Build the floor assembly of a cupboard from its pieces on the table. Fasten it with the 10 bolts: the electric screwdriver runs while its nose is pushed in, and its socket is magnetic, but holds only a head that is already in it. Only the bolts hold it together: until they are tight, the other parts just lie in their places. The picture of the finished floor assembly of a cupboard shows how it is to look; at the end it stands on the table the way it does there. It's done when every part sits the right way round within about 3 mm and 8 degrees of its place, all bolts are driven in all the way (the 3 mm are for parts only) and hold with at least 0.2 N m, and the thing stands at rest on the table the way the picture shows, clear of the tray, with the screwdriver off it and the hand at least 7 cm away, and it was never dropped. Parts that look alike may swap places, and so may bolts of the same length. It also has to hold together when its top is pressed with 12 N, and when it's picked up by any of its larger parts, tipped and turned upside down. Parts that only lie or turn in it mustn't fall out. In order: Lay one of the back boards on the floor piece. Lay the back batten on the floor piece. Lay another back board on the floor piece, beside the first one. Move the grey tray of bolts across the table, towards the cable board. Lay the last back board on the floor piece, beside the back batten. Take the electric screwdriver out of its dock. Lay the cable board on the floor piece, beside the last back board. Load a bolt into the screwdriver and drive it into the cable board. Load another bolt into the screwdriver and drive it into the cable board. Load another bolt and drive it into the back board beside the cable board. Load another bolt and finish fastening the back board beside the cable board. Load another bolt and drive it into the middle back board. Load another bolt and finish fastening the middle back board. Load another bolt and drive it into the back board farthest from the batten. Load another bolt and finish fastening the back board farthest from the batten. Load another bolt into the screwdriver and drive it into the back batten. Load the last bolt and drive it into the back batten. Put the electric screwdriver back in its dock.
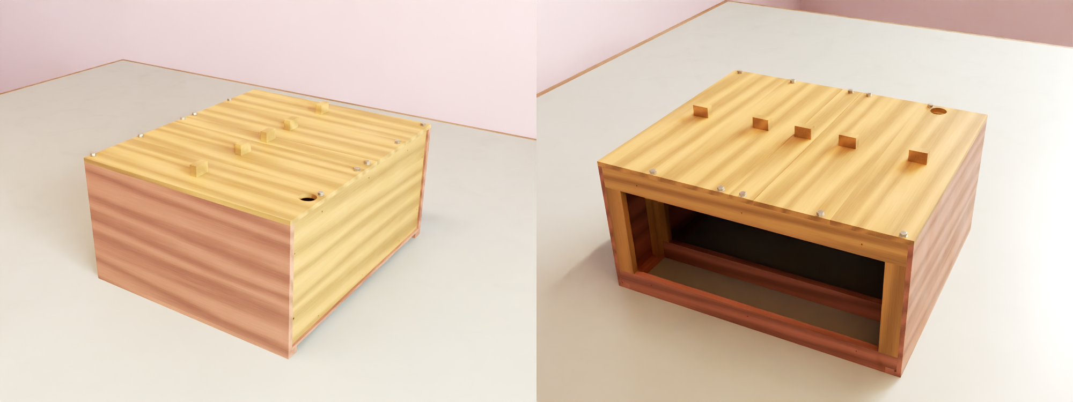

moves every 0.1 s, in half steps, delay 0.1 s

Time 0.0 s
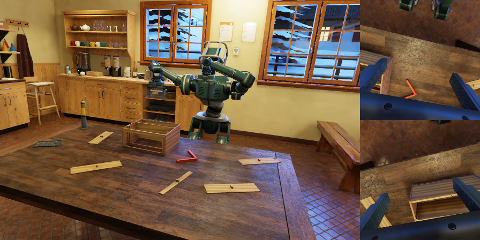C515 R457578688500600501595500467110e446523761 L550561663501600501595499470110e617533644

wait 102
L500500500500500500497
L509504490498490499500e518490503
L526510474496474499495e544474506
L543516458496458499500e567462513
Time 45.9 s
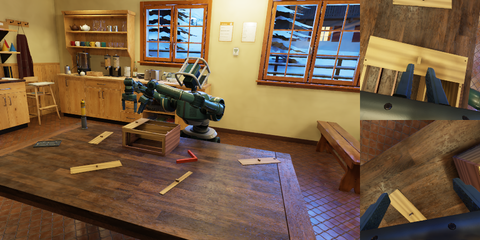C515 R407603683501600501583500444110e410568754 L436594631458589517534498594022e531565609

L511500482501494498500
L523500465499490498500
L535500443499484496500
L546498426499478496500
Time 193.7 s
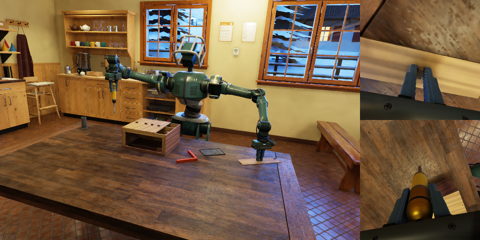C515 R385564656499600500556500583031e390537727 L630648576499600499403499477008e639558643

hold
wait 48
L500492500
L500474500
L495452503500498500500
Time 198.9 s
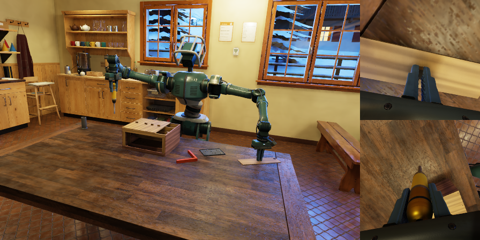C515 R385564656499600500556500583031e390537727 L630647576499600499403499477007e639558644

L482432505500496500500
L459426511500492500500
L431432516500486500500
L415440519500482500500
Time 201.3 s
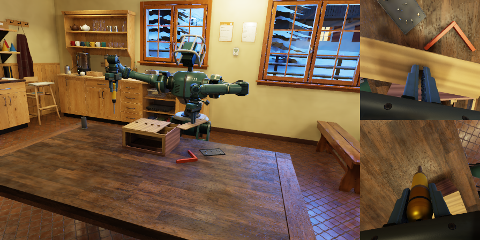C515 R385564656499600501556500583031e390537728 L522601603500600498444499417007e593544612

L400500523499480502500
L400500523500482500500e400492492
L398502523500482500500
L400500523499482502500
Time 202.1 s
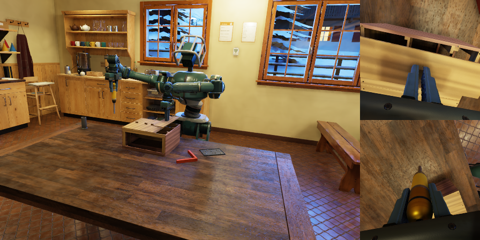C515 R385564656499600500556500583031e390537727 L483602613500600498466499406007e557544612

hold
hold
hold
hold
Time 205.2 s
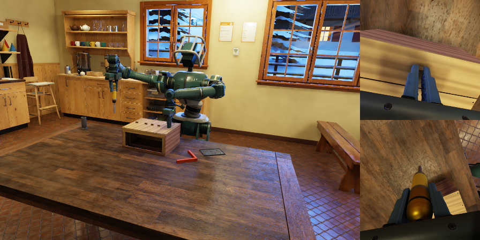C515 R385564656499600500556500583031e390537727 L489612611501600498467498405007e563548611

L505506497
L504504495
L499504496
L497506497
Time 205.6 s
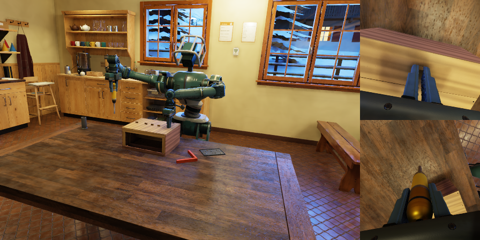C515 R385564656499600500556500583031e390537727 L489612610500600498467498405007e563549611

hold
L501506498
L502506499
L501504498
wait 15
L501504498501498498515
hold
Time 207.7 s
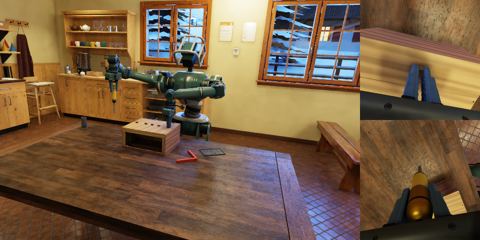C515 R385564656499600500556500583031e390537727 L489613610501600498468499405008e563549611

L500504500498500499500
hold
L500498500
L500490500
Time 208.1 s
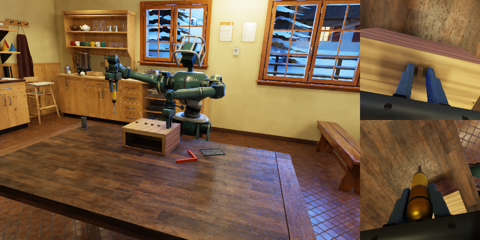C515 R385564656499600500556500583031e390537727 L489613610501600498468498405022e563549611

L500476500
L500462500
L500454500
L501460502
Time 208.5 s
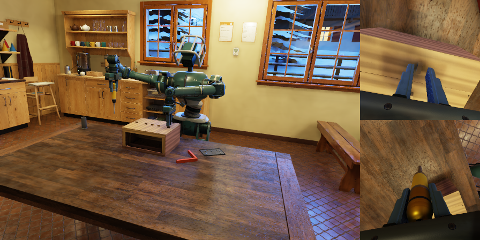C515 R385564656499600500556500583031e390537727 L489606610501600498468498405022e563545611

L500470500
L500484500
hold
hold
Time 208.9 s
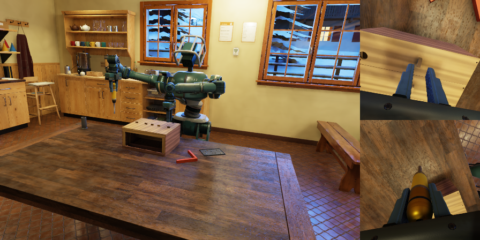C515 R385564656499600500556500583031e390537727 L489602610501600498468498405022e563543611

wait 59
L506500500
L521500498
L543500494
L572498489
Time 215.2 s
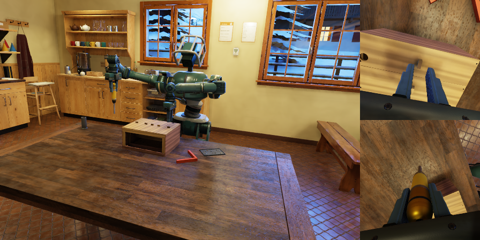C515 R385564656499600500556500583031e390537727 L492602610501600497468498405022e568543610

L593498489
L603498488
L607502489502500499505
L609508490e605500520
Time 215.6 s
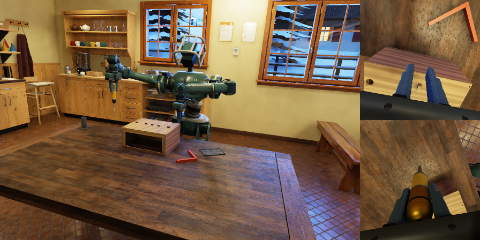C515 R385564656499600500556500583031e390537727 L512601607500600497468498405022e589543611

L607516491501500498516
L605520491500500500500
L601526489500500500516
L593532489
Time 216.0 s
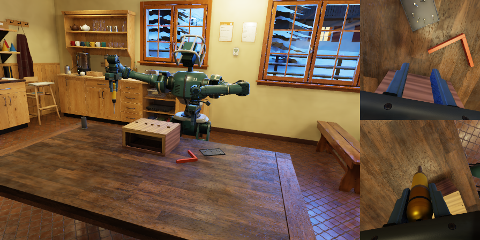C515 R385564656499600500556500583031e390537727 L534605605500600498468498405043e610545618

L584534489501500498518
L576536490
L571538493500500500518
L565538492500500500500
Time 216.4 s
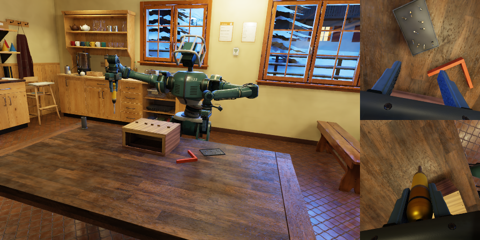C515 R385564656499600500556500583031e390537727 L552612603501600498468498405070e624550627

L561536490500500500519
L559534492
L553532496500500500513
L540526497
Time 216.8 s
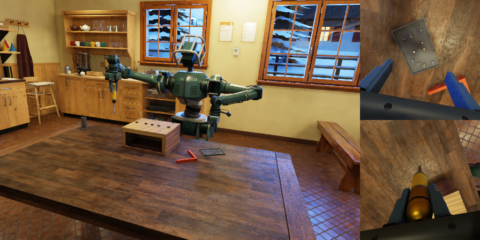C515 R385564656499600500556500583031e390537727 L565620602500600498468498405097e632552635

L526520497
L513510498
hold
hold
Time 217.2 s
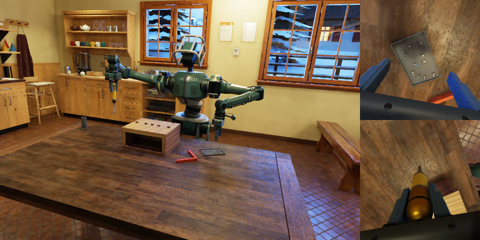C515 R385564656499600500556500583031e390537727 L570624601500600498468498405100e634553637

hold
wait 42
L502502501500506500492
L501506502500518500500
L499512502500534500482
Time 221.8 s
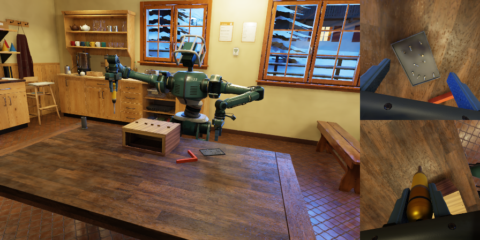C515 R385564656499600500556500583031e390537727 L570624601500600498465498407093e634553637

L499518502500548500500
L499522502500558500482e495498495
L499524502500562500500
L499522502500562500482
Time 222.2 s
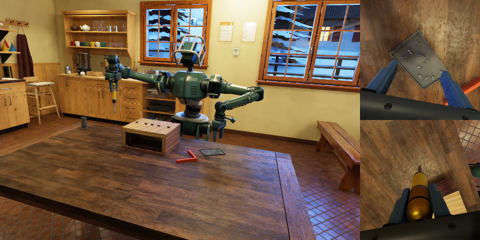C515 R385563656499600500556500583031e390537728 L569628601500600498433498426066e633553636

L499522504500562500500
L498522501500562500482
L498522501500560500500
L499522504500560500482
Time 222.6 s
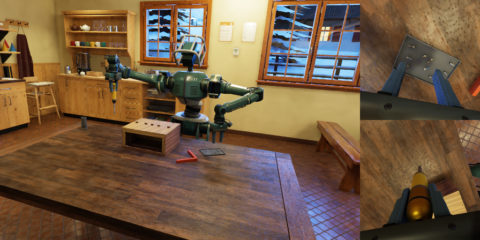C515 R385564656499600500556500583031e390537728 L568633602499600499407499463039e632555635

L499522504500562500500
L499522504500562500482e493500494
Re501504498 L499526502500560500500
L499528502499554502493e494504492
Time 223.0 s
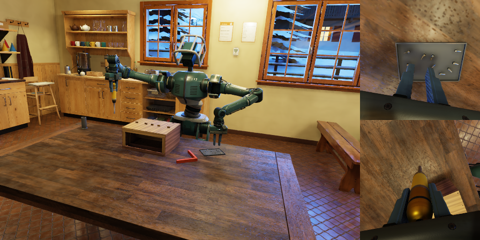C515 R385563656499600500556500583031e390537728 L567637603499600499400499507013e631556634

Re501504498 L499532502500536500500
L498522499500518500500e493502494
L499514502500506500500
hold
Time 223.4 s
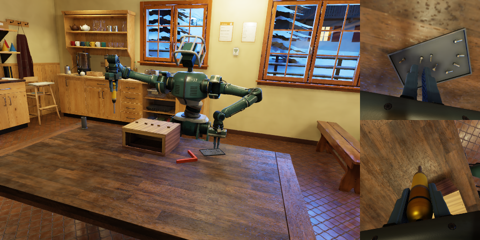C515 R385563656499600500556500583031e390537727 L566643603499600500405499530009e630557632

hold
hold
hold
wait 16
L500504500
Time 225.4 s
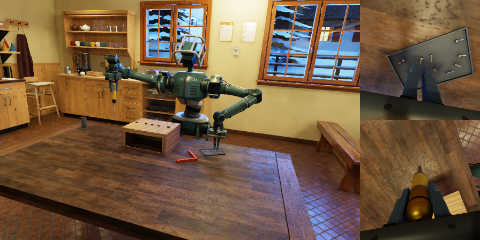C515 R385564656499600500556500583031e390537727 L566643603498600499405499530009e630557632

L501514498500498500500
L501522498
L501522498500498500500
L501520498
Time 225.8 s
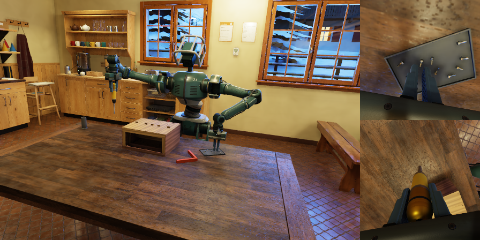C515 R385564656499600500556500583031e390537727 L566647603499600500404499529009e629559632

L500516500
L500512500
hold
hold
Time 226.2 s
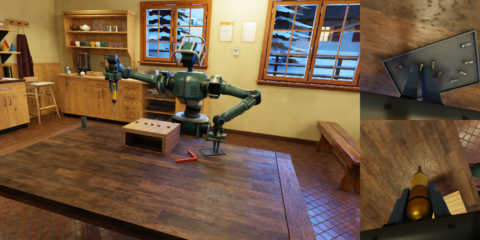C515 R385564656499600500556500583031e390537727 L566649603499600499404499529009e628559631

hold
hold
hold
L500502500500500500491
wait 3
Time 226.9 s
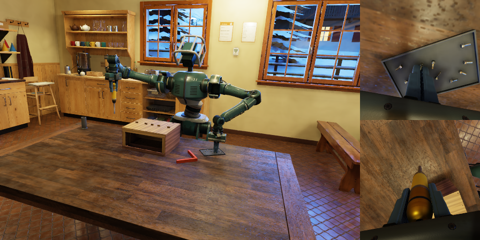C515 R385564656499600500556500583031e390537727 L566649603499600499404499529002e628559631

hold
L502492501
L502480501
L500472500
L498472501
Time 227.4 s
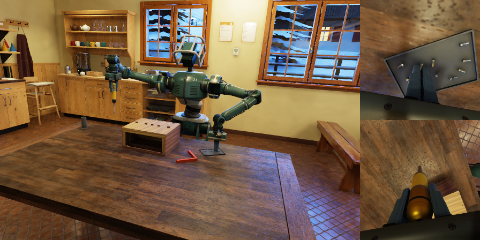C515 R385564656499600500556500583031e390537727 L566646603498600499404499529002e629558632

L500482500
hold
hold
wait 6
R507498498500498500500 L496496501501504502500
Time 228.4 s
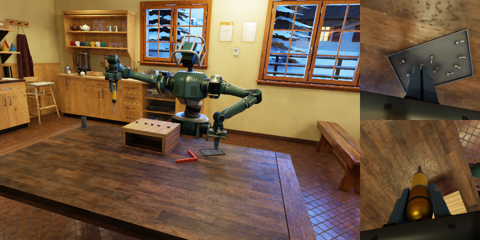C515 R385564656499600500556500583031e390537727 L566644603499600499404499529002e630558632

R521496492499490498500 L483484501502516507500
R540492484497482495500 L468470501506532516500
R556488479496474493500 L451456503507548525500
R568484474494470492500 L437446503507560533500
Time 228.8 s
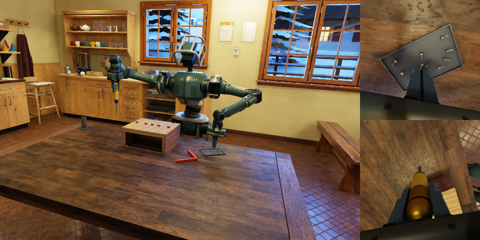C515 R393563653502600499546500589031e390536725 L560638603488599505413488548002e630556633

R579484471494464492500 L426440504505568539500
R585484470492462491500 L422438505502570542500e487490486
R587484467492462491500e506478471 L420438504497570545500
R585482466490462493500 L420438504493570548500
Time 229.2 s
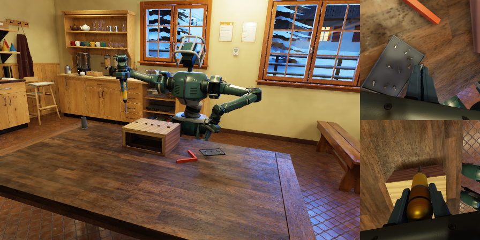C515 R410560646509599495520503598031e391533719 L543624605465592518455466583002e627554630

R585482466490460493500 L420440502488566551500
R585486466490462493500 L418444502485564552500
R585486464488462492500 L415442499480560555500
R587486465488462492500e516478459 L415442499478556556500
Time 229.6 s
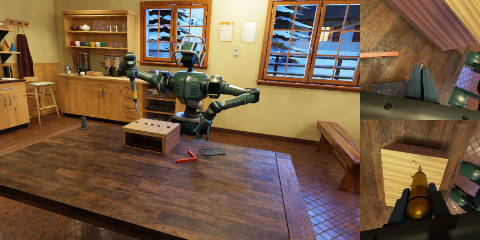C515 R429556638516598491492511599031e393528711 L526611606444577531511470595002e622557626

R587486467487462494500 L421444498476550554500
R587484467485462494500 L434452500476540547500
R587486467485462494500 L452464501482528534500
R585486466485464494500 L470478502490516522500
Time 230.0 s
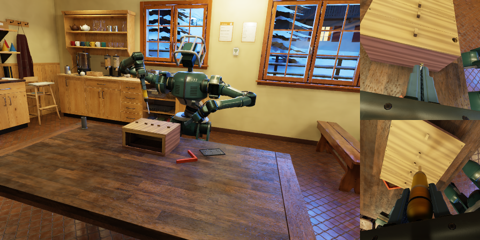C515 R448554631524596487465521591031e397524701 L512601606431562539545494589002e616562622

R587486467485464496500 L487490501
R586488469483464495500e526484453
R586490469483464495500 L500500500
R584488468482464497500
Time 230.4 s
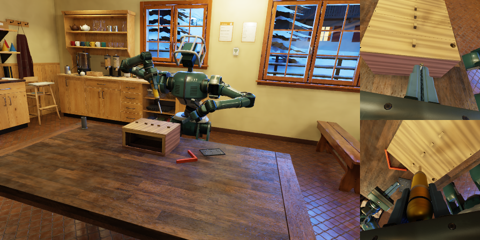C515 R468551624531593483443533576031e403521690 L511599606430559539548498588002e615563622

R585488466480464496500 L500502500
R584490468480466496500
R577494470482468497500
R565500475484474498500
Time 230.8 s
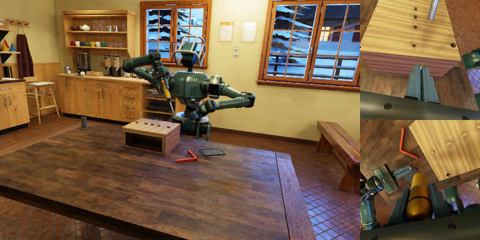C515 R486549618537590479427542554031e410520679 L511600606430559539547498588002e615563621

R543512481490486497500
R520518489
R505512495
R501502498500500500500
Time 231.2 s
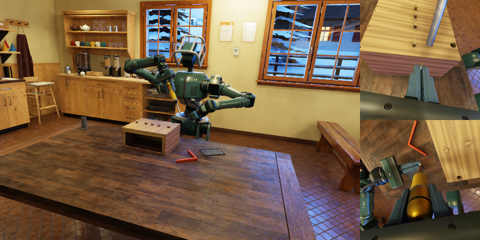C515 R492552615540589478424545547031e413522675 L511600606430559539547498588002e615563621

hold
R499498502
hold
hold
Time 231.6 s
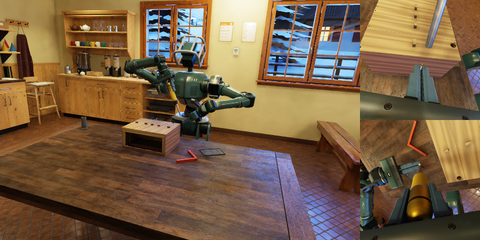C515 R492552615540589478424545547031e413522675 L511600606430559539547498588002e615563622

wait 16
R502504499
R507516496
R512526493e504502493
R513528491
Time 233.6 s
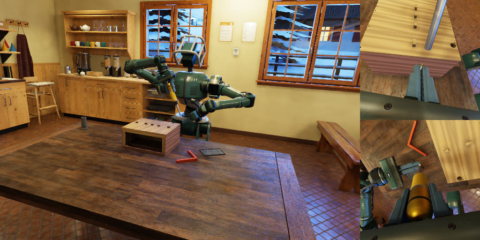C515 R493555614540589478424545547031e414522674 L511600606430559539547498588002e615563622

R510522493498500499500
R505516495
R502506499496490501500 L500498500
R499500502488472505500
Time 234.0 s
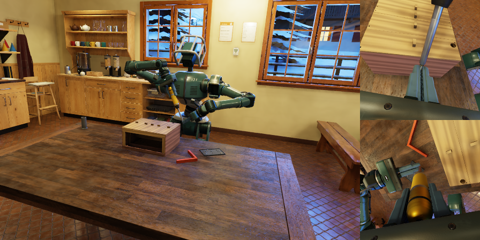C515 R495559613540589478424545546031e414523673 L511600606430560539547498588002e615563622

R499500502483460510500
R499500502480454511500
R499500502480454511500
R499500502480454511500
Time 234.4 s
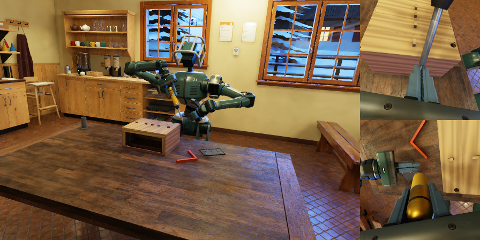C515 R495559614540589478412544516031e414526672 L511600606430560539547498588002e615562621

R498500499480454511500
R498500499480454511500
R500500500480454511500
R500500500480454511500
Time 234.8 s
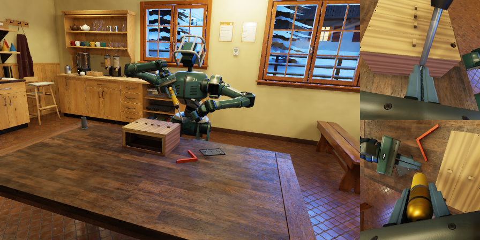C515 R495559615541589478409536479031e413528671 L511600606430560539547498588002e615562621

R500500500480454511500
R500498500480454511500
R500498500483462510500
R500500500492480506500
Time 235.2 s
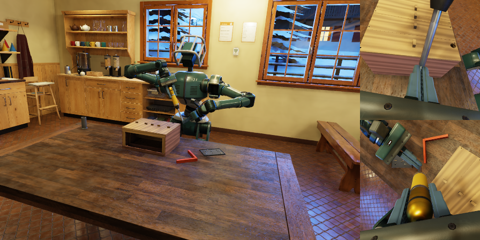C515 R495560615541589478420524445031e414531670 L511600606430559539547498588001e615562621

R500498500
R499496502
hold
hold
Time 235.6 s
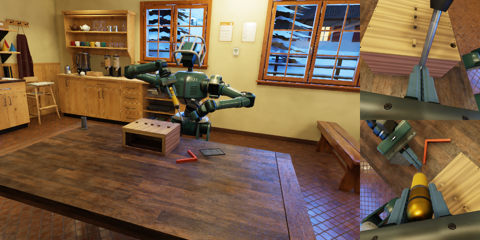C515 R495560616540589479422521441031e414531670 L511600606430559539548498588002e615562621

hold
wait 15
L500502500498500499515
L500502500498500499508
hold
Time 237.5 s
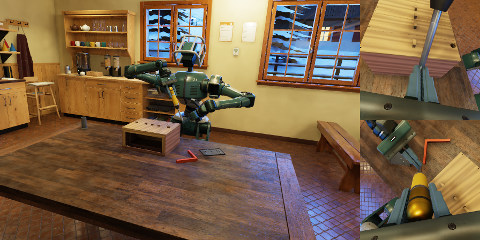C515 R495560616540589479422521441031e414530670 L511600606430560539547498588007e615563622

hold
hold
hold
R498496499
R498492501
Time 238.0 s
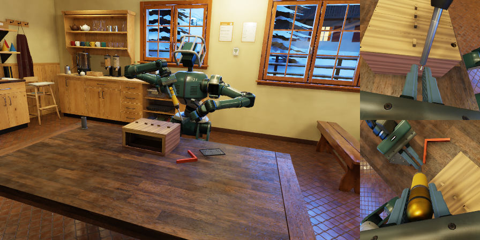C515 R495560616540589479422521441031e414530670 L511600606430560539547498588010e615562622

R495486503
R493480504
R488480499500500500500 L502500501
R486486477504500507500e519482491 L507498498
